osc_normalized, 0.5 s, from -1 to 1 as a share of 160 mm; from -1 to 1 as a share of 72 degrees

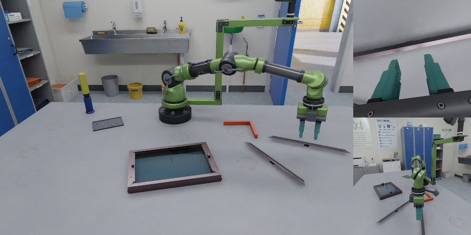R 252 560 64, 2 6 -100, 33 94 6, 40. Camera 1145 189 581, -88 -14 -45, -14 99 -4

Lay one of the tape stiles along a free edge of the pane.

[0.049, -0.003, -0.234, 0.000, 0.000, 0.000, 0.16]
